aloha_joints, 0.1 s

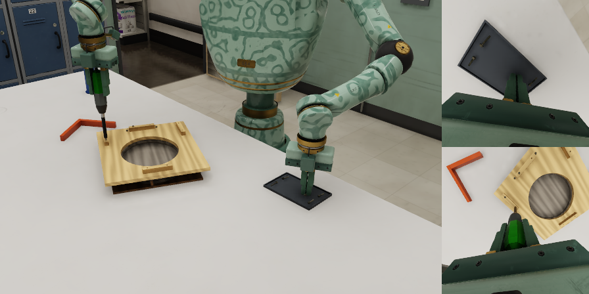R joints 76 50 -78 93 112 -107 67, 495 -294 968, -1 0 -100, -15 99 0, 30. L joints 42 41 -60 82 80 -92 69, 454 286 776, 0 0 -100, -11 99 0, 2. Torso joints 381. Base. Camera 1433 482 1402, -81 -36 -46, -40 91 0
[0.732, 0.710, -1.043, 1.436, 1.405, -1.601, 1.197, 0.02, 1.328, 0.874, -1.364, 1.621, 1.956, -1.873, 1.177, 0.27, 0.381, 0.000, 0.000, 0.000]

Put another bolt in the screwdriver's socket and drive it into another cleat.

[0.740, 0.727, -1.042, 1.483, 1.423, -1.629, 1.224, 0.00, 1.325, 0.874, -1.363, 1.619, 1.951, -1.867, 1.173, 0.14, 0.381, 0.000, 0.000, 0.000]
